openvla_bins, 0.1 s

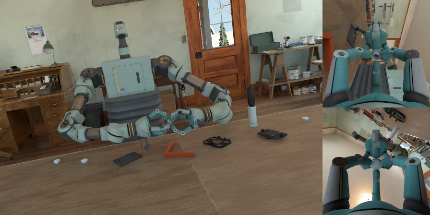R 37 66 1140, 98 -18 9, -14 -23 96, 25, tips 0 -20 132, 17 11 131, -18 10 132. L 39 65 1141, -98 18 -9, -6 -72 -69, 23, tips 0 19 132, 17 -10 133, -17 -9 132. Base. Camera 1247, -15 -96 -24

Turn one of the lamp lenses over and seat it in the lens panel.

128 128 128 128 128 128 18 128 128 128 128 128 128 128 128 128 127 129 128 128 128 128 41 128 128 128 128 128 128 128 128 128 128 128 128
